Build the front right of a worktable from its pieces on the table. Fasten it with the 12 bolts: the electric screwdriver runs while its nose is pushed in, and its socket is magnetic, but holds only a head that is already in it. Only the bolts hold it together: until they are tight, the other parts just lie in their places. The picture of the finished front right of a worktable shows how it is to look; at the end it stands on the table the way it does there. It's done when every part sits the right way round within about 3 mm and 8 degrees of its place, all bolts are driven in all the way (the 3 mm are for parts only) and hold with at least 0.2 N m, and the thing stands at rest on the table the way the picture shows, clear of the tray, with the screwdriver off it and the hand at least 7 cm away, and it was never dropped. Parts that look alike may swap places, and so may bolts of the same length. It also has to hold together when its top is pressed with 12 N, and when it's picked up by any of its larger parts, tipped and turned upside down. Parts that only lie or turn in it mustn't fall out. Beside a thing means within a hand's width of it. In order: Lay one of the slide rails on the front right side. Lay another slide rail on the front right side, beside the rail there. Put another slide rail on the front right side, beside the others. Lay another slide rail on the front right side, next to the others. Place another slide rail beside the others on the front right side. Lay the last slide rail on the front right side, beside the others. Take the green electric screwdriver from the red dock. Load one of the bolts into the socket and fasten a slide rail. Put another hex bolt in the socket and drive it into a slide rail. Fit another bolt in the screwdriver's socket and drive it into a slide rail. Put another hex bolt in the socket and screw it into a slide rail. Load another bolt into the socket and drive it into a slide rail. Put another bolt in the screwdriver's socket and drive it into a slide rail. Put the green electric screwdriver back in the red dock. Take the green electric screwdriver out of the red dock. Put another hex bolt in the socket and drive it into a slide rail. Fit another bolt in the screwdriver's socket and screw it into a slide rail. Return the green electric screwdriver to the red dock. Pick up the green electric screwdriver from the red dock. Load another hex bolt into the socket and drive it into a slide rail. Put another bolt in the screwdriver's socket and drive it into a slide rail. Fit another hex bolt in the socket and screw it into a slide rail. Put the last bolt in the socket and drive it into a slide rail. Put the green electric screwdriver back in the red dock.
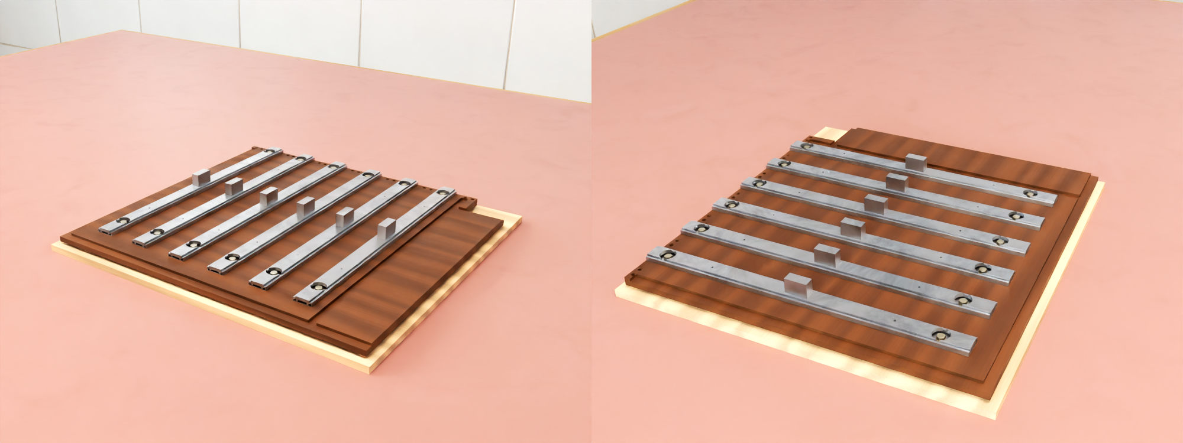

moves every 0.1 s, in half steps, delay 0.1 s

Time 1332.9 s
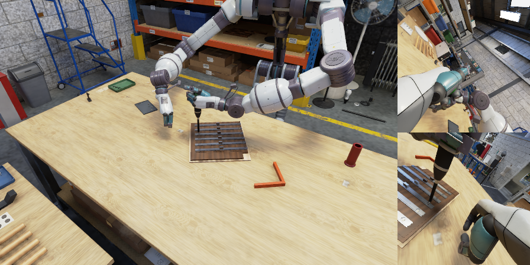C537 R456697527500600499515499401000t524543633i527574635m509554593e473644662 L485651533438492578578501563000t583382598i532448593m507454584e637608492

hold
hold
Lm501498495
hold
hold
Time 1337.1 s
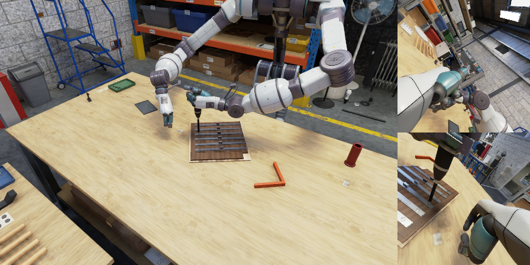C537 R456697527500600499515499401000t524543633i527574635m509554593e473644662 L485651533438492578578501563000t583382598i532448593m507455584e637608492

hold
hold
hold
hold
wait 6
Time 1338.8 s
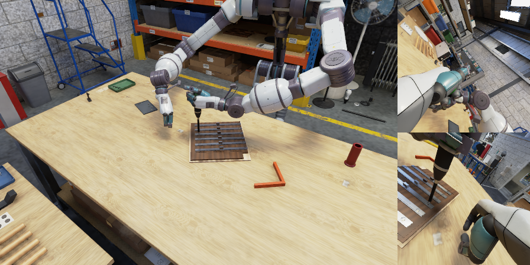C537 R456697527500600499515499401000t524543633i527574635m509554593e473644662 L485651534438492578578501563000t583382598i532448593m507455584e638608492

L501506504
L500504502498502500500
L502504500498504500500
L502502500498504498500
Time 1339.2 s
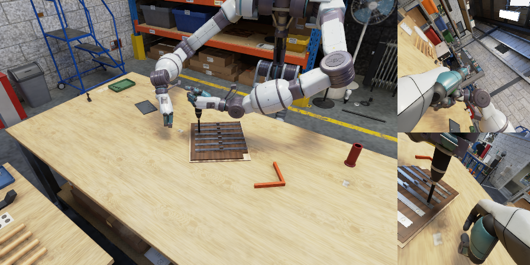C537 R456697527500600500515499401000t524543633i527574635m509554593e473644662 L485653535438493578578502562000t583382598i532448593m507455584e638609492

L502502502498506498500
L503504503
L502504502500504498500
L502502500500506500500
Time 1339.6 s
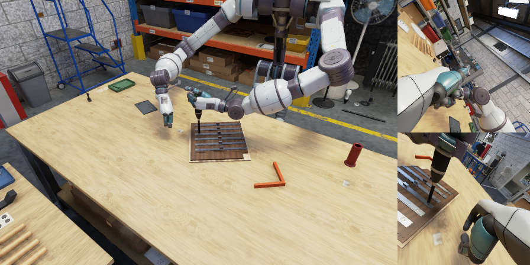C537 R456697527500600499515499401000t524543633i527574635m509554593e473644662 L486654535441493580580502559000t583382598i532448593m507455584e636607492

L502498500498506500500
L502502502498504498500
L503500503498504498500
L503500503498506498500
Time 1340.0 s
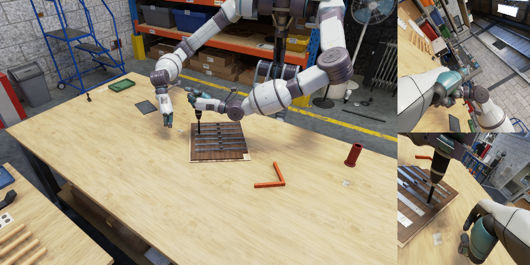C537 R456697527500600500515499401000t524543633i527574635m509554593e473644662 L487654535444493582582502557000t583382598i532448593m507455584e634605491

L502502502
L502504500498504498500
L502502500500504498500
L500498498500504500500
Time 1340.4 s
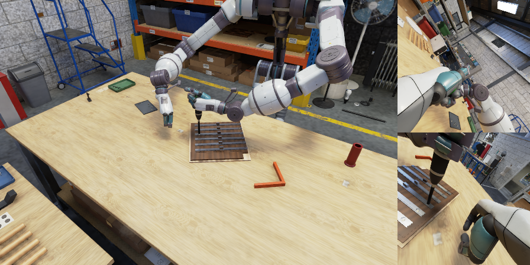C537 R456698527500600500515499401000t524543633i527574635m509554593e473644662 L487655536446493584584502554000t583382598i532448593m507455584e632603491

hold
L500500502498500498500
hold
hold
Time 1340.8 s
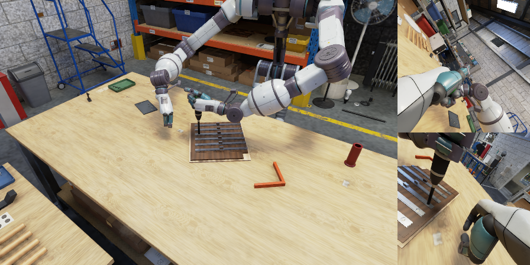C537 R456697527500600500515499401000t524543633i527574635m509554593e473644662 L487655536448493585585502552000t583382598i532448593m507455584e631602491

L502500500
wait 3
L498500502
L498502502
L498502502
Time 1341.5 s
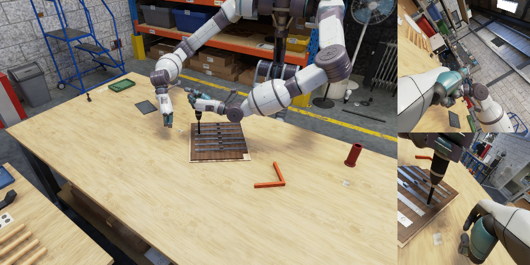C537 R456697527500600499515499401000t524543633i527574635m509554593e473644662 L487655536448493585585502553000t583382598i532448593m507455584e631603491

Li500500496
hold
hold
L500502500
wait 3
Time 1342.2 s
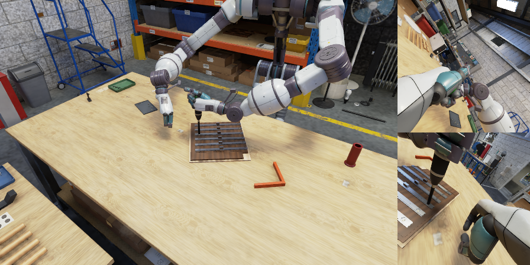C537 R456697527500600499515499401000t524543633i527574635m509554593e473644662 L487655536448494585585502553000t584383598i532448592m507455584e631602491

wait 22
L498502498
L498504498
L498506500
L498506500
L498506498
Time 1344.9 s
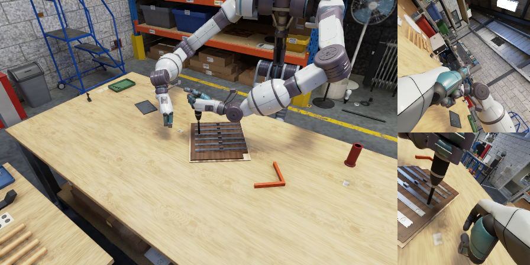C537 R456697527500600499515499401000t524543633i527574635m509554593e473644662 L487656536448494585585502553000t584383598i532448592m507455584e631603492

hold
L500506500
hold
L500504500
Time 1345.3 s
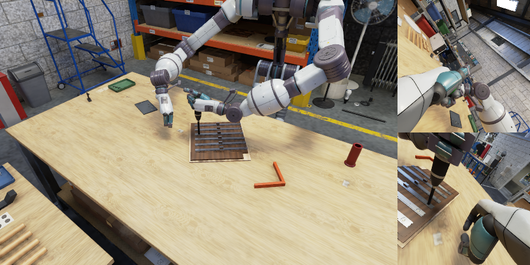C537 R456697527500600499515499401000t524543633i527574635m509554593e473644662 L487656536448495585585502552000t584383598i532448592m507455584e630603492

Le493502504
hold
hold
L502504500
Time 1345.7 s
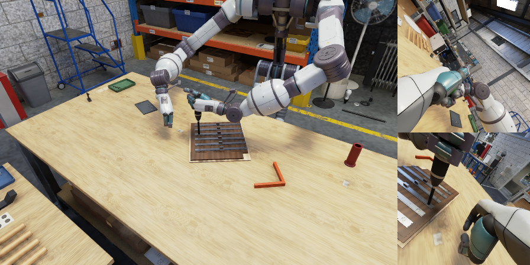C537 R456697527500600499515499401000t524543633i527574635m509554593e473644662 L487656536448495585585502552000t584383598i532448592m507455584e630603492

hold
L502502498
L502498498
L501496496
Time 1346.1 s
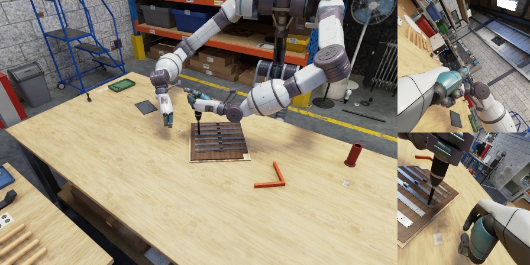C537 R456697527500600499515499401000t524543633i527574635m509554593e473644662 L487656536448495585585502552000t584383598i532448592m507455584e631603492

L501496496
hold
hold
hold
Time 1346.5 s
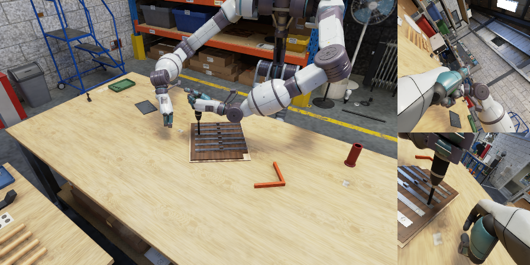C537 R456697527500600499515499401000t524543633i527574635m509554593e473644662 L487656535448493585585502553000t584383598i532448592m507455584e631602491

hold
hold
hold
hold
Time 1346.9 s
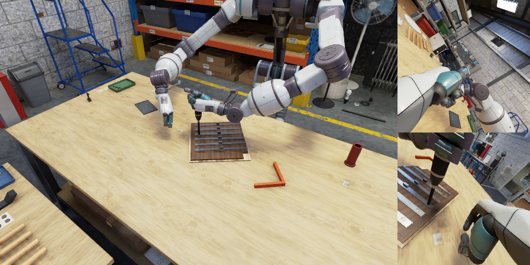C537 R456697527500600499515499401000t524543633i527574635m509554593e473644662 L487656535448493585585502553000t584383598i532448592m507455584e631603491

hold
hold
hold
hold
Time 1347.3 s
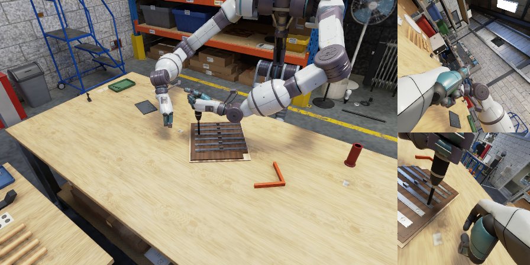C537 R456697527500600499515499401000t524543633i527574635m509554593e473644662 L487656535448493585585502553000t584383598i532448592m507455584e631603491

hold
hold
hold
hold
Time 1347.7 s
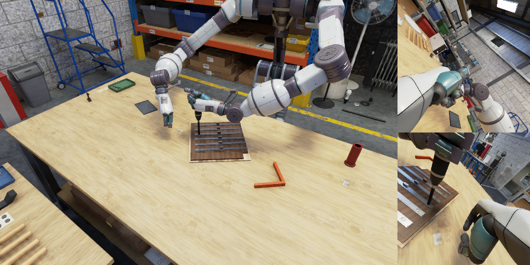C537 R456697527500600499515499401000t524543633i527574635m509554593e473644662 L487656535448493585585502553000t584383598i532448592m507455584e631603492

hold
L500502502
L498506502
L497508505
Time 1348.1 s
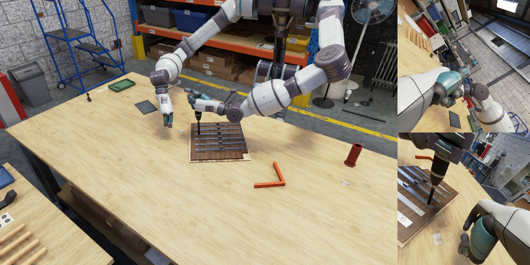C537 R456697527500600499515499401000t524543633i527574635m509554593e473644662 L487656536448493585585502553000t584383598i532448592m507455584e631603492

R500502500 L497510505
hold
Lm500497495
L502506498
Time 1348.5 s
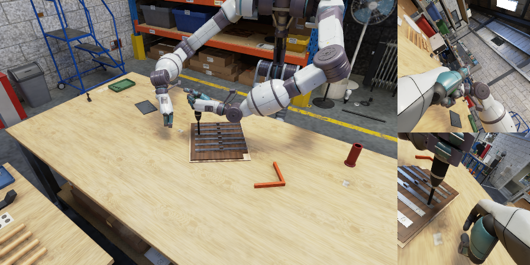C537 R456698527500600499515499401000t524543633i527574635m509554593e473644662 L487657536448494585585502552000t584383598i532448592m507455584e630603492

hold
hold
hold
hold
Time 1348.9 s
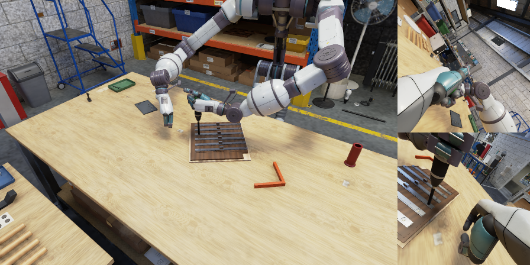C537 R456698527500600499515499401000t524543633i527574635m509554593e473644662 L487657536448495585585502552000t584383598i532448592m507455584e630603492

hold
L502504500
hold
hold
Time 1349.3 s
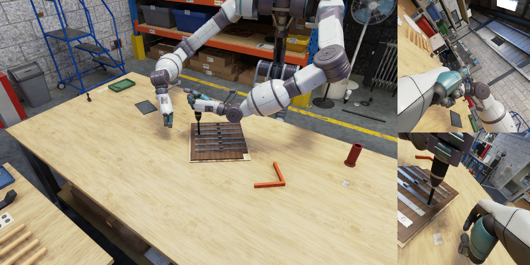C537 R456697527500600499515499401000t524543633i527574635m509554593e473644662 L487657536448495585585502553000t584383598i532448592m507455584e630603492

hold
hold
L500506502
hold
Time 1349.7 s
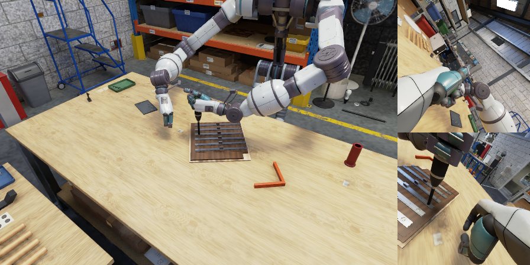C537 R456697527500600499515499401000t524543633i527574635m509554593e473644662 L487657536448494585585502553000t584383598i532448592m507455584e631603492

hold
L500504498
Lm500498494
hold
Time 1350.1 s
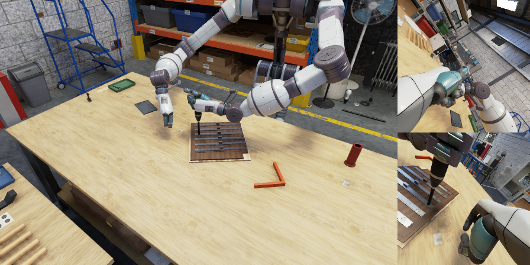C537 R456697527500600499515499401000t524543633i527574635m509554593e473644662 L487657536447495585585502553000t584383598i532448592m507455584e631603492

L500506500
hold
hold
L502500498
L501498496
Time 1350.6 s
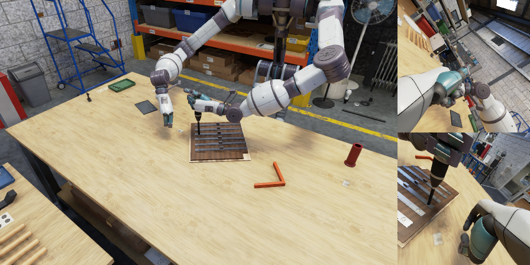C537 R456697527500600499515499401000t524543633i527574635m509554593e473644662 L487657536448495585585502552000t584383598i532448592m507455584e630603492

L503498495
L503500497
L502500498
hold
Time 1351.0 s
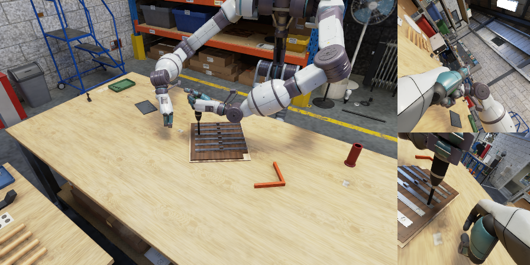C537 R456697527500600499515499401000t524543633i527574635m509554593e473644662 L487656536448494585585502553000t584383598i532448592m507455584e631603492

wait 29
L500502500
L498504502
L498506502
L498508502
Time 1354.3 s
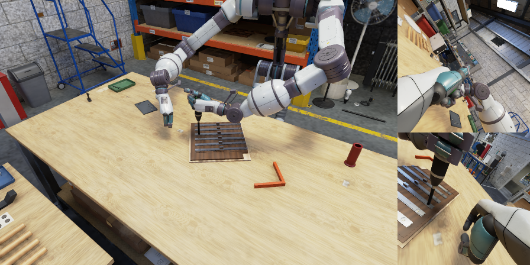C537 R456697527500600499515499401000t524543633i527574635m509554593e473644662 L487656536448494585585502553000t584383598i532448592m507455584e631603492

L498508502i500500496
hold
hold
hold
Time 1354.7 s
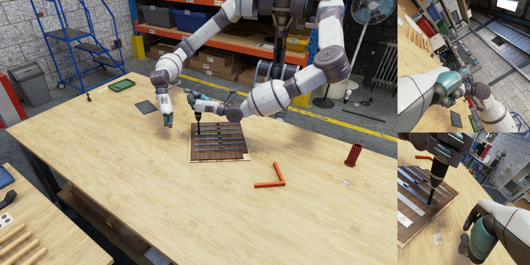C537 R456697527500600499515499401000t524543633i527574635m509554593e473644662 L487657536447495585585502553000t584383598i532449592m507455584e631604492

L500502500
L501496496
L503492495
L503494495e498496500
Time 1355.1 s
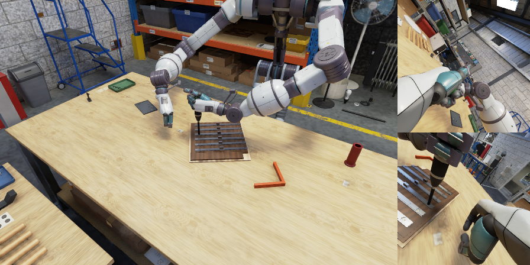C537 R456698527500600499515499401000t524543633i527574635m509554593e473644662 L487657536448495585585502553000t584383598i531449592m507455583e631603492

L502494498
L502494500
L500492502
L500490500
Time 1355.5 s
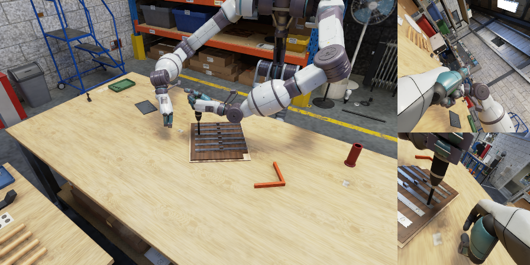C537 R456698527500600499515499401000t524543633i527574635m509554593e473644662 L487656535448493585585502553000t584383598i531449592m507455583e631603492

L500490500
hold
hold
hold
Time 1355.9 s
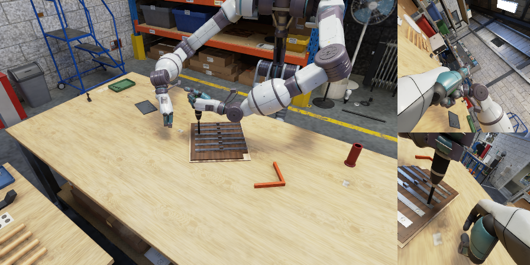C537 R456697527500600499515499401000t524543633i527574635m509554593e473644662 L487655535448493585585502553000t584383598i531449592m507455583e631602491

hold
hold
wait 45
L500490500
L500472500
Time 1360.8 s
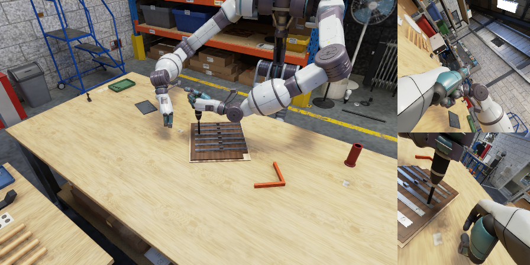C537 R456698527500600499515499401000t524543633i527574635m509554593e473644662 L487655535448493585585502553000t584383598i531449592m507455583e631602491

L517460494498498500500
L546458484498494500500e561478480
L576466471498488498500
L594472463498486498500e611488482
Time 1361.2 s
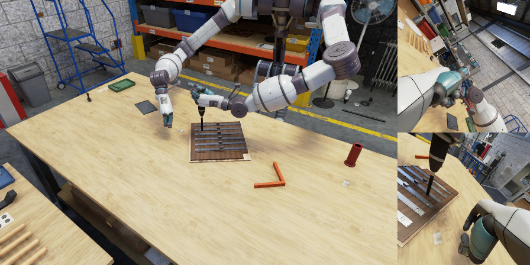C537 R455698527501600499515499401000t524543633i527574635m509554593e473644662 L493647533445493583583502555000t584383598i531449592m507455583e638599489

L603482459498486500500
L601486457500486500500e612490496
L602490459500486500500
L600488461498488500500
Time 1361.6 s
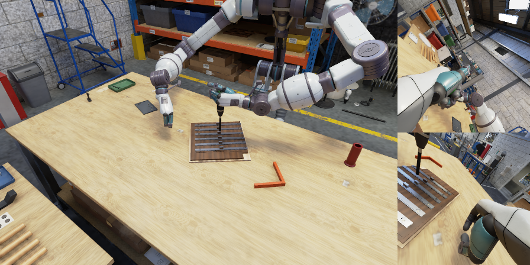C537 R456697527500600499515499401000t524543633i527574635m509554593e473644662 L514644524435493576576501565000t584383598i531449592m507455583e663597487

L602490463498488500500e607484511
L600486459500486500500
L600486459500486500500e603478520
L602484463498488500500
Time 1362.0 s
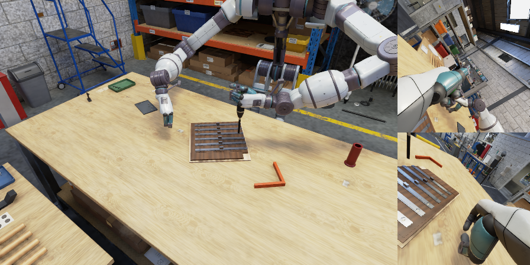C537 R456698527500600499515499401000t524543633i527574635m509554593e473644662 L536641515427493568568502573000t584383598i531449592m507455583e688595489

L603484465498488500500e601472531
L600484463500486500500
L599486464500486500500e591474539
L599488468498486500500
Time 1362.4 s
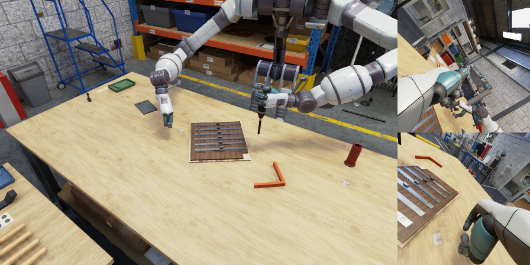C537 R456697527500600499515499401000t524543633i527574635m509554593e473644662 L557638507420493560560502580000t584383598i531449592m507455583e710590496

L600488470498486500500
L599486468500486500500e583470551
L596484462500488500500
L593486459498488498500
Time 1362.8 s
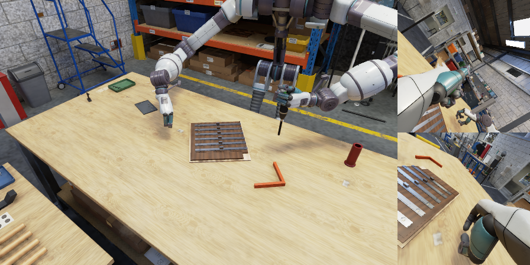C537 R456697527500600499515499401000t524543633i527574635m509554593e473644662 L579635499414492550550502586000t584383598i531449592m507455583e730585507

L595490458500486498500
L595484458500486500500
L598484462498486500500
L599486464498486498500i500500496
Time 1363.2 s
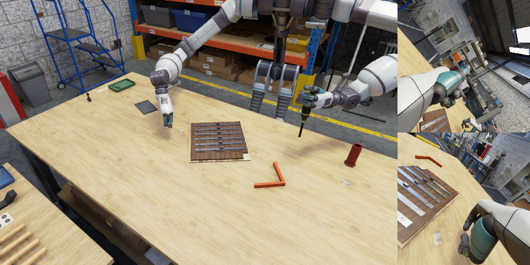C537 R456697527500600499515499401000t524543633i527574635m509554593e473644662 L599633490409493541541502591000t584383598i531449592m507455583e746580520

L599488464500486498500
L596486462500486500500
L597486464500486500500
L597486464498486498500
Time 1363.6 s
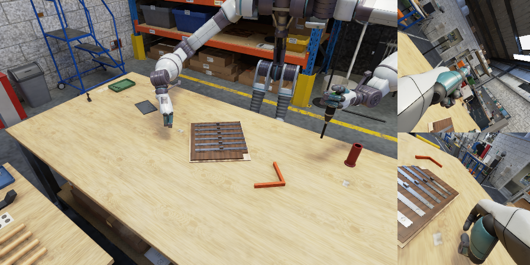C537 R456697527500600499515499401000t524543633i527574635m509554593e473644662 L620630481405493531531502595000t584383598i531449592m507455583e758576535

L593486467498486498500
L585486469500486500500e534492560
Re500500500 L576488471500488500500
L566490475500490498500e522496544
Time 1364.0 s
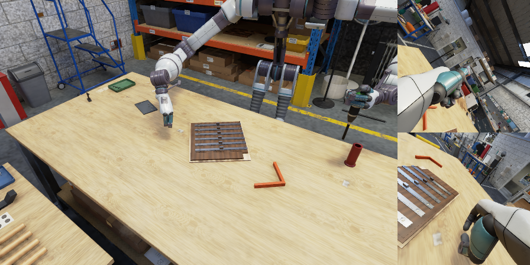C537 R456698527500600500514500401000t524543633i527574635m509554593e473644662 L640628474402493521521502598000t584383598i531449592m507455583e766573548

L559484479498492498500
L557498481500492498500
L544488484500494500500
L521496493
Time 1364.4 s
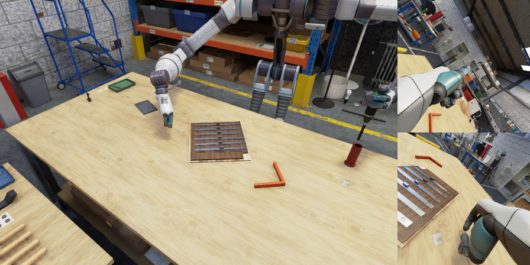C537 R456697527500600499514499401000t524543633i527574635m509554593e473645662 L653625469401493515515503599000t584383598i531449592m507455583e770572556

hold
hold
hold
hold
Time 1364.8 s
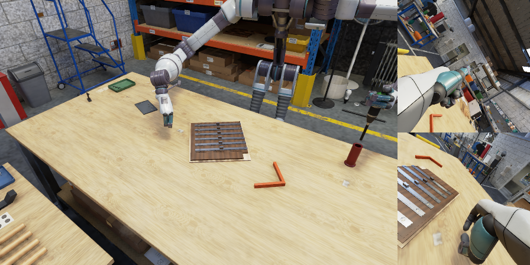C537 R456698527500600499514499401000t524543633i527574635m509554593e473645662 L654625468401492514514502599000t584383598i531449592m507455583e771571558

hold
hold
hold
hold
hold
L500498500
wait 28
L500502500
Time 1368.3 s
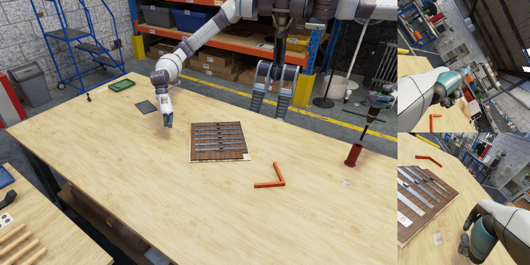C537 R456698527500600500515499401000t524543633i527574635m509554593e473645662 L654625468401492514514502599000t584383598i531449592m507455583e771571558

L497514495502498498500
L496528491
L494540493502500498500
L495546497
